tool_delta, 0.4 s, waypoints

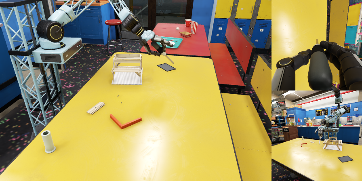R 162 471 1367, 72 69 -4, 67 -71 -23, 25, tips 0 -22 175, 30 17 178, 0 26 177, -30 94 176. Base. Camera 729, 0 49 87, 100 1 0

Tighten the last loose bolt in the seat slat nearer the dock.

R423526482475482537486t500523490i500479490m500479492r500500500 B500500500
